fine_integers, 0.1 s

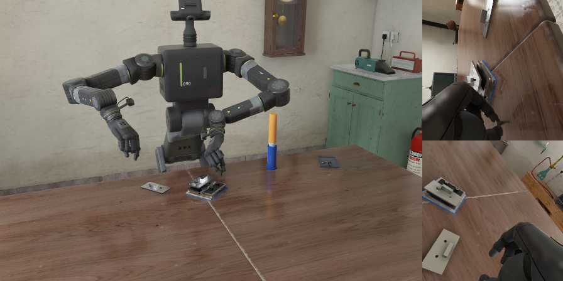R 500 -367 153, 0 1 -100, 85 52 1, 18, tips 15 24 125, 15 69 125, 6 44 74, -9 40 66, -21 39 60. L 464 -9 28, 51 32 -80, -52 85 0, 0, tips 15 -37 124, 16 -59 125, 7 -44 69, -10 -41 61, -21 -40 55. Base. Camera 1864 -495 671, -90 29 -33, 31 95 -2
49975,-36729,15255,-15369,-27372,-131,1750,1502,2414,12452,1547,6947,12549,648,4383,7441,-944,4029,6580,-2123,3918,5965,46391,-932,2827,-6814,24150,2302,0,1489,-3699,12386,1570,-5864,12540,660,-4375,6878,-1006,-4082,6086,-2122,-4011,5481,0,0,0

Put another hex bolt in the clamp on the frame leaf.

49979,-36766,15240,-15372,-27367,-126,1775,1514,2390,12455,1539,6963,12547,641,4379,7365,-946,4030,6583,-2088,3925,5902,46408,-853,2748,-7273,25802,1795,23,1602,-4146,12234,1604,-5458,12423,654,-4365,6854,-1048,-4091,6146,-2145,-4021,5553,-2,-6,-1
